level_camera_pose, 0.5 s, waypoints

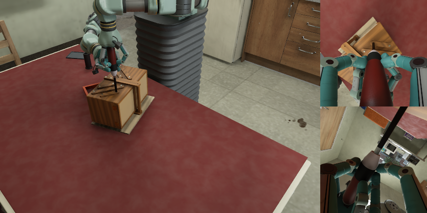R -191 537 975, 61 10 -78, 79 1 62, 25, tips 0 -37 146, 11 8 142, -6 9 141. L -200 521 967, 0 100 -4, -52 -3 -86, 26, tips 0 22 131, 18 -10 131, -17 -9 131. Base. Camera 835, 0 61 79, 100 1 0
R452634494561510422579501562025t500500500i500500500m500500500 L450630492500600496448497414026t500500500i500500500m500500500 B500500500

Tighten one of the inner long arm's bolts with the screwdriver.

R452634493562510422579500562076t500483500i531516503m466515505 L450630492500600497448497415011t501484489i483517486m514504492
